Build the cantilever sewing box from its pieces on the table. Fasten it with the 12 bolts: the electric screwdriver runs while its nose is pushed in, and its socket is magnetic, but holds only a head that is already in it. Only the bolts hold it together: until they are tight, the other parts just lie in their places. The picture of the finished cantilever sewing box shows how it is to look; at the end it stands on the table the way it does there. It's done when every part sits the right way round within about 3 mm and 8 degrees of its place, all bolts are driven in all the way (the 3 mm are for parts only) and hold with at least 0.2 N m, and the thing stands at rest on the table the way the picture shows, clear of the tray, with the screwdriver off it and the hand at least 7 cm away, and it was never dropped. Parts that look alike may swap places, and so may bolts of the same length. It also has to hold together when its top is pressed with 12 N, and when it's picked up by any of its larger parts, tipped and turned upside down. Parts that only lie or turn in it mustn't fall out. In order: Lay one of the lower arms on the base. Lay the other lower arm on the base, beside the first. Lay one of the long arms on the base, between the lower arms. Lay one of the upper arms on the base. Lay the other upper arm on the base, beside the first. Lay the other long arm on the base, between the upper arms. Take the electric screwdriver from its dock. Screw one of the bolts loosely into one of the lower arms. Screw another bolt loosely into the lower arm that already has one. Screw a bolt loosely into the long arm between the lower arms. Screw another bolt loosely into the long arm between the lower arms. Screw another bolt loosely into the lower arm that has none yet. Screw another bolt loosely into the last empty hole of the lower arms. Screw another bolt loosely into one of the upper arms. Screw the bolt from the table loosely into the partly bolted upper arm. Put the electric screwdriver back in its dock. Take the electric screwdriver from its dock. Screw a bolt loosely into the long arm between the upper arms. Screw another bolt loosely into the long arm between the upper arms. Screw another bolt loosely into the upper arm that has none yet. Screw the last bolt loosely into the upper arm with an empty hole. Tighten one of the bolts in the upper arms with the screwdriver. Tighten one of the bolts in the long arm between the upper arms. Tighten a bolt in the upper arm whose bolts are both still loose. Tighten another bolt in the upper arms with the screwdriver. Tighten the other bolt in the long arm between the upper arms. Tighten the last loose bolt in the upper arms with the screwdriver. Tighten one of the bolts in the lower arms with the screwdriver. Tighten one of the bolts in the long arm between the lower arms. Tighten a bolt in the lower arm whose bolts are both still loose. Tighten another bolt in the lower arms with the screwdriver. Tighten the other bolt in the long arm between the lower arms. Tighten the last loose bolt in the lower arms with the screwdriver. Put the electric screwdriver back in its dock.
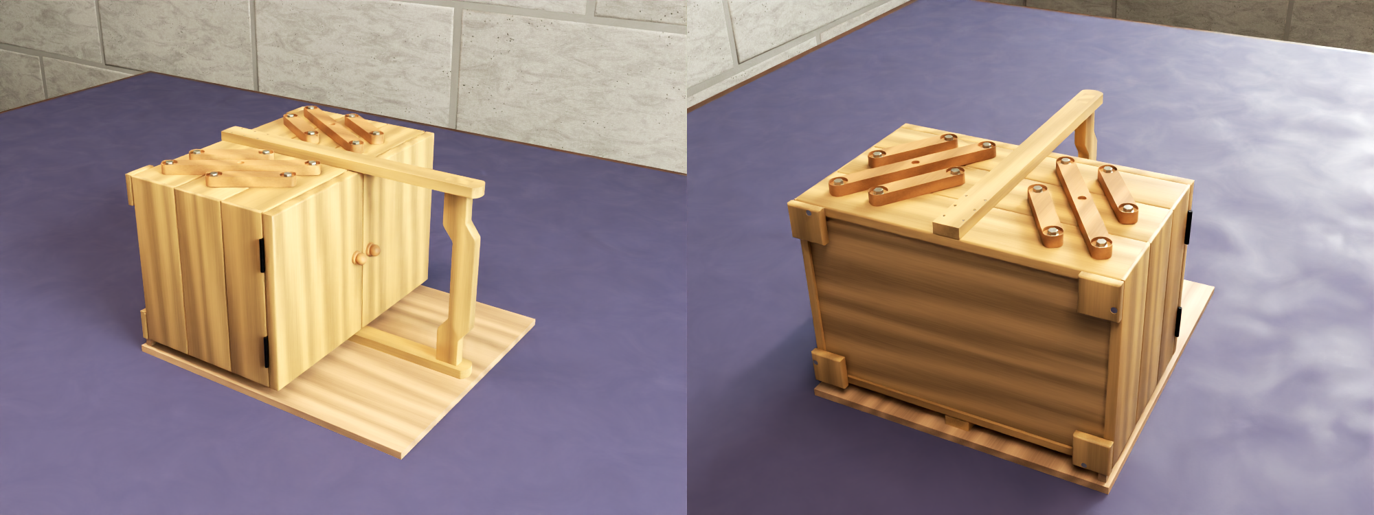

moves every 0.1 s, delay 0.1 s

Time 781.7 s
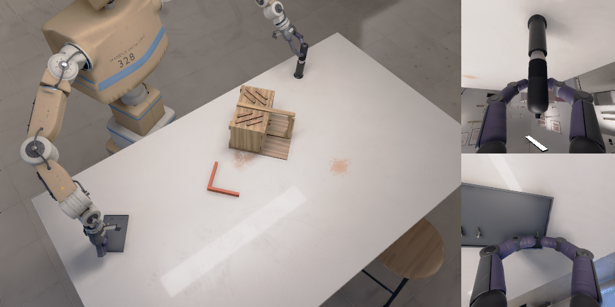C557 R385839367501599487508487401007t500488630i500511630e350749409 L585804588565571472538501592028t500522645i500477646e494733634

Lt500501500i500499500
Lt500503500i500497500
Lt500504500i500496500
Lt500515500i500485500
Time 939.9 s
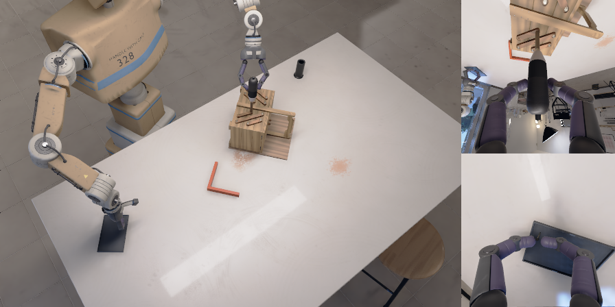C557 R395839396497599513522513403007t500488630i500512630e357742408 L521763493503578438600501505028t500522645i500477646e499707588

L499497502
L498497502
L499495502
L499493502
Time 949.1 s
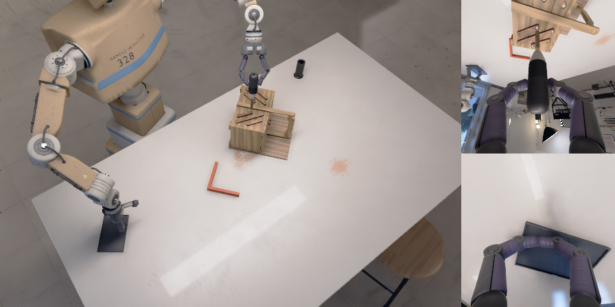C557 R395841392500600504523504403000t500493630i500507630e356743408 L521758493503578438600501505028t500522645i500477646e498704588

R501500493493500498500
R500502498497500499500
R500503500
R500503501t500505497i500492496
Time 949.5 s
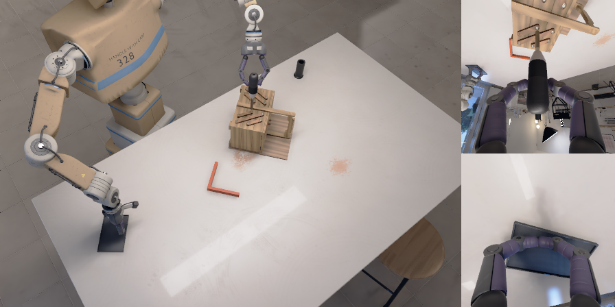C557 R396843389502600496524495403000t500493630i500507630e353743408 L521758493503578438600501505028t500522645i500477646e498704588

R499503501t500502499i500497498
Rt500499501i500501500
Rt500497501i500503500
hold
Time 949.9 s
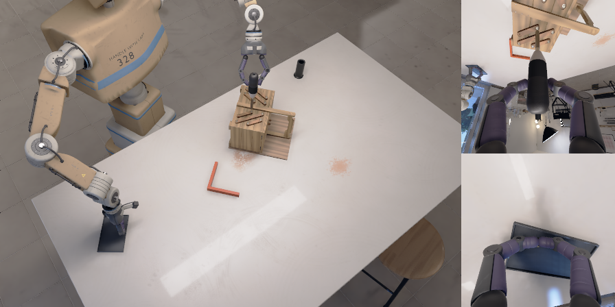C557 R396843389502600495524495403000t500493628i500508629e353744408 L521758493503578438600501505028t500522645i500477646e498704587

hold
Rt500502502i500497501
Ri500497502
hold
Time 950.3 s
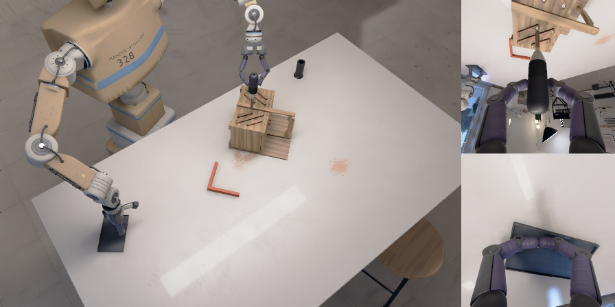C557 R396843389502600495524495403000t500493628i500508629e353744408 L521758493503578438600501505028t500522645i500477646e498704587

Rt500498501i500499500
Rt500501499i500496497
hold
R499501502i500496498
R499496501t500502500i500495498
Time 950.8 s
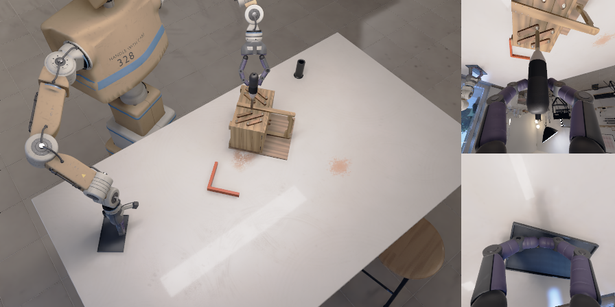C557 R396843389502600495523495403000t500493628i500507629e353744408 L521758493503578438600501505028t500522645i500477646e498704587

R499491501t500503500
R500487501t500504498i500494497
R500486502i500493496
Rt500505497i500492495
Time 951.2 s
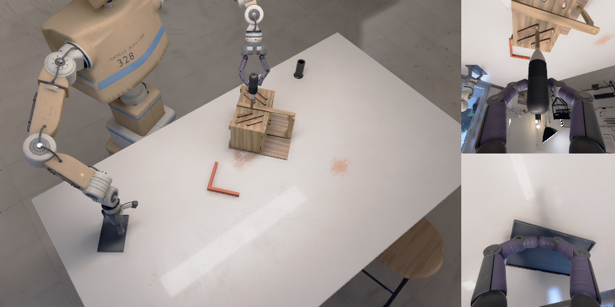C557 R396841389502600495524495403000t500493629i500507630e353742408 L521758493503578438600501505028t500522645i500477646e498704588

R499496501i500491495
hold
hold
hold
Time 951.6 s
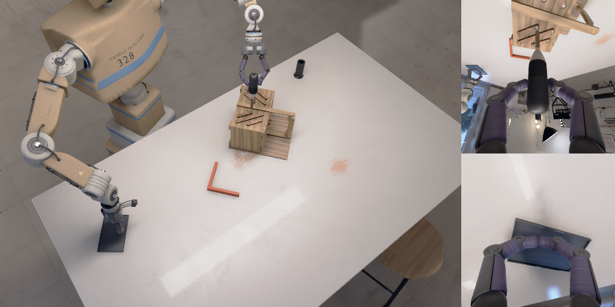C557 R396839389502600495524495403000t500493629i500507630e352742408 L521758493503578438600501505028t500522645i500477646e498704588

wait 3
Rt500506496
hold
hold
R499494502 L499497502
R499489502 L499495502
R503481507501495497500 L498491502
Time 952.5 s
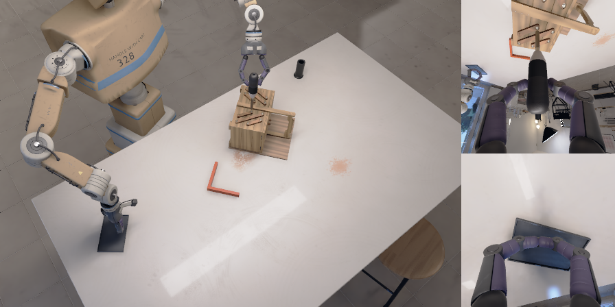C557 R396837389502600495523495403000t500493629i500507630e351741407 L521758493503578438600501505028t500522645i500477646e498704588

R509473515502487494500 L496488502
R515475526503477489500 L490487502
R520480536504468485500 L483487502500499500500
R523483541503464481500 L478486503
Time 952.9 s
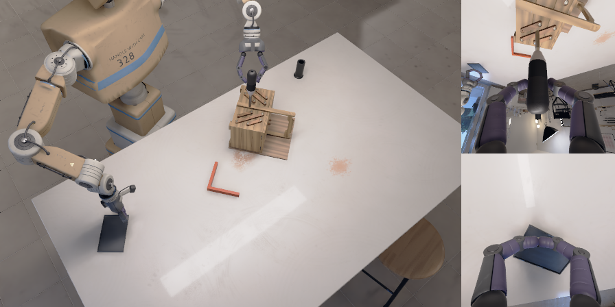C557 R401828397515599500547493412000t500493629i500507630e345737408 L519754493503578438600500505028t500522645i500477646e497702588

R524483541501463479500 L475485502500499500500
R524482542498463477500 L474485501500499500500
R525483543496464476500 L474485499499499500500
R524485542494466475500 L473486499500499501500
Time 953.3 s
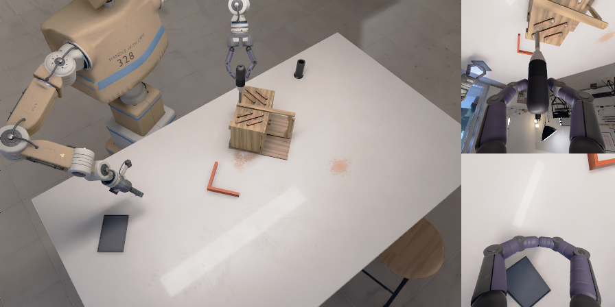C557 R412821414540590514582471450000t500493629i500507630e336735410 L508748493504578438600500507028t500522645i500477646e496699590

R524485542492468474500 L473487499500499501500
R524485542490470472500 L472488500500499500500
R524485542487471471500 L470489501500498500500
R524485541485473470500 L470492501
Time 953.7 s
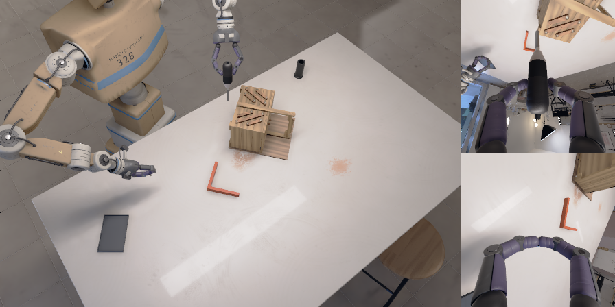C557 R425815433565571528573432502000t500493629i500507630e332737411 L494743492506578438599500510028t500522645i500477646e494695589

R525485542484475468500e510512498 L470493500499499501500
R525484543482477467500 L471494499e494491493
R525483542480480467500 L471495500500499500500
R524484543479483466500 L470496500500499500500
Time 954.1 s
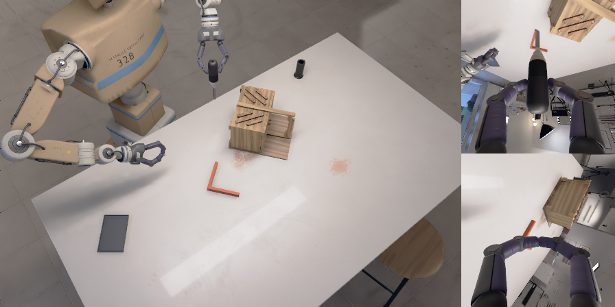C557 R438808451580546538528414543000t500493629i500507630e337743410 L481741491507578438599500512028t500522645i500477646e492691586

R523485542478486466500 L470498500500499500500
R524485542477489465500i500492496 L471500500500499500500
R526486543477491464500 L472500500500499501500
R527486543477495465500 L475501501500499501500
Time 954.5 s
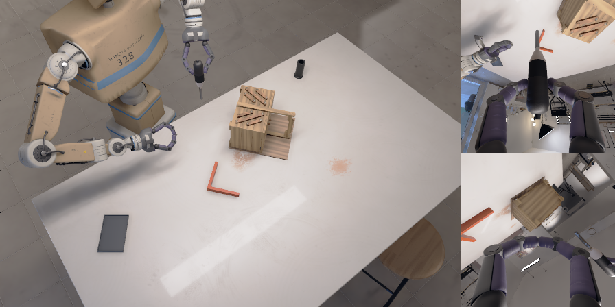C557 R449801466588520543482430569000t500493629i500507630e345753412 L470741491509578438599500514028t500522645i500477646e489689582

R527486542477498465500 L481505502
R525487541478500466500 L488508502
R523489538480502469500 L494509501
R516492529485503478500 L498507501
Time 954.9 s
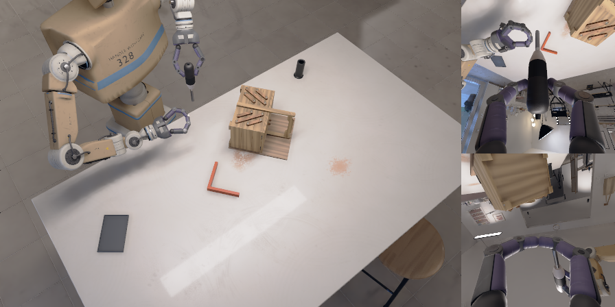C557 R462793485588486545453479586000t500494629i500506630e363775424 L463745491509578438599501515028t500522645i500477646e487688577

R510494519490503486500 L499505501
R504496510495502493500 L498502501
hold
R499499502
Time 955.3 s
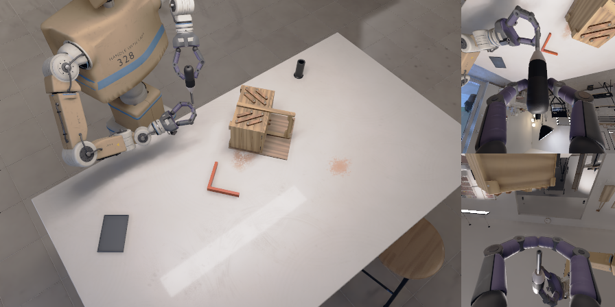C557 R465792490587479544454494589000t500494629i500506630e367779428 L463747490508578438599501515028t500522645i500477646e488689577

hold
L500498502
hold
hold
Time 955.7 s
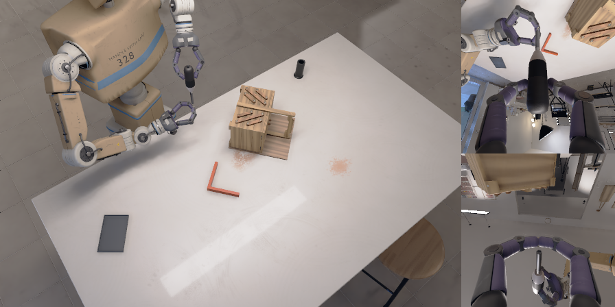C557 R465792490587479544454493589000t500494629i500506630e367779428 L463747491508578438599501515028t500522645i500477646e488689577

hold
hold
R499498501500500499500
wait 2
R500499501
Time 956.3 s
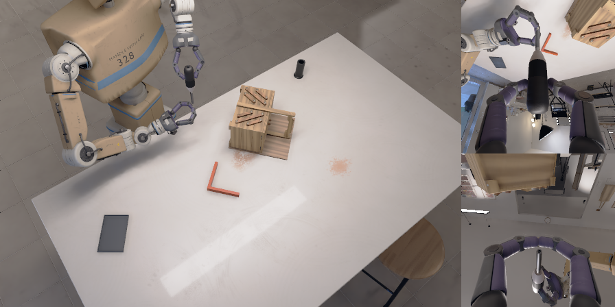C557 R465792490587478544454494589000t500494629i500506630e367779429 L463747491508578438599501515028t500522645i500477646e488689577

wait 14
Rt500506495i500493496
hold
hold
hold
hold
hold
hold
hold
hold
L499498501499501500500
L500499501500506500500
L501500501500511500500
L502500501500513500500
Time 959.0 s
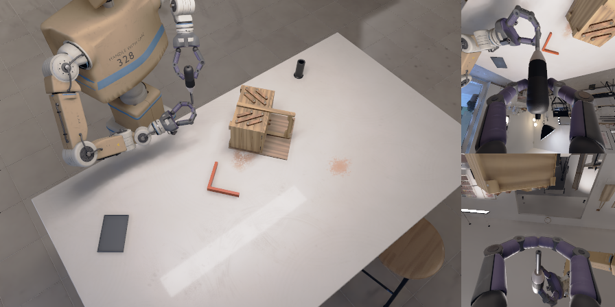C557 R465792490587478544454494589000t500494629i500506630e367779429 L463747490506578438599501511028t500522645i500477646e489690577

L502500502500512500500
L501499502499508500500
hold
hold
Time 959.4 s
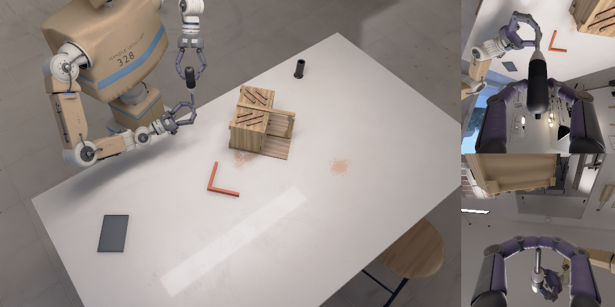C557 R465792490587478544454494589000t500494629i500506630e367779429 L464748490495578437600501494028t500522645i500477646e492694581

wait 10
Ri500493497
hold
hold
hold
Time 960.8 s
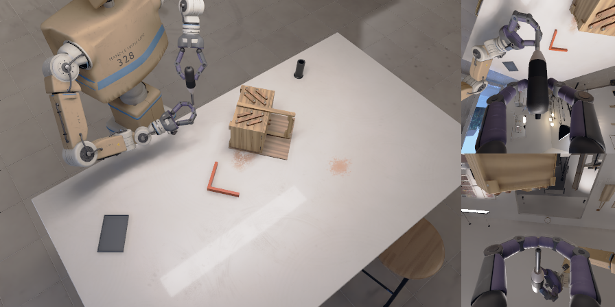C557 R465792490587478544454494589000t500494629i500506630e367779429 L463748490495578437600501494028t500522645i500477646e492695581

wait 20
L500499501
L501501502
L500502502
L499502502
L499502501
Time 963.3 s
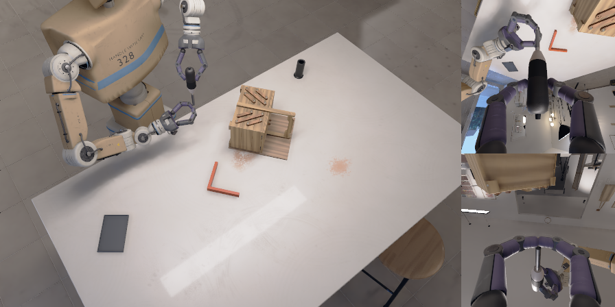C557 R465792490587478544454494589000t500494629i500506630e367779429 L464749490495578437600501494028t500522645i500477646e493695581

R499498501 L499502501
hold
L499500502
hold
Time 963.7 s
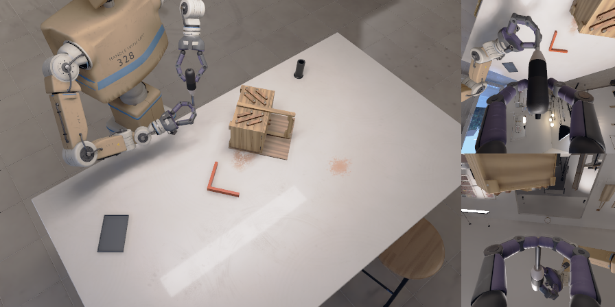C557 R465791490587478544454494589000t500494629i500506630e367779429 L464751490495578437600501494028t500522645i500477646e493696581

hold
L499499501
hold
L498499501
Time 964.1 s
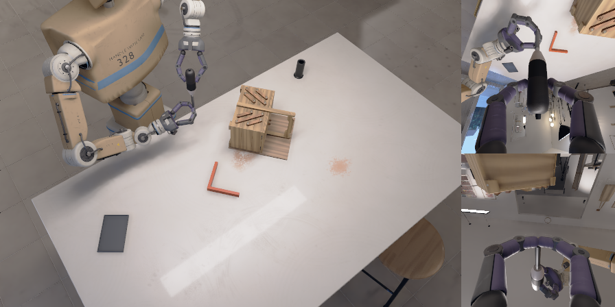C557 R465792490587478544454494589000t500494629i500506630e367779429 L464751490495578437600501494028t500522645i500477646e493697581

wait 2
L499499501
hold
L500500502
L499498501
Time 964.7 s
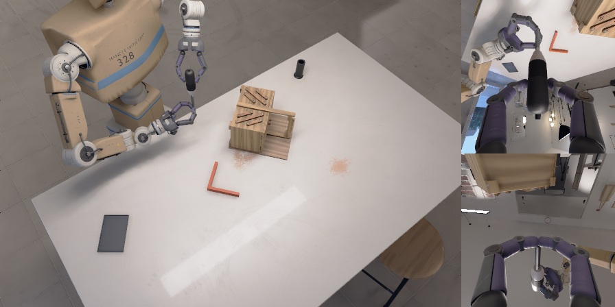C557 R465792490587478544454494589000t500493629i500506630e367779429 L464752490495578437600501494028t500522645i500477646e493697580

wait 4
Ri500494497
L499498502
hold
hold
hold
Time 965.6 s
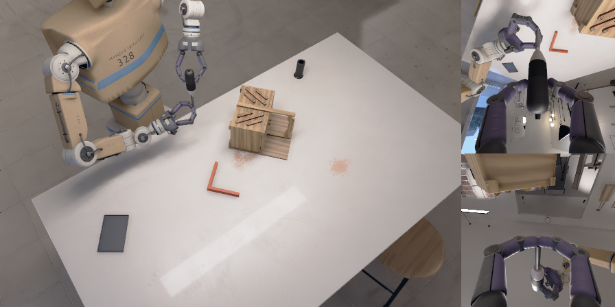C557 R465791490587478544454494589000t500494629i500507630e367779429 L463751490495578437600501494028t500522645i500477646e493696580

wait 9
Rt500507494
hold
hold
hold
hold
R499499501t500505496i500495498
Rt500502498i500498499 L500499501
Rt500499500i500501500
Rt500497500i500503500
Rt500495500i500505500
Rt500493500i500506500
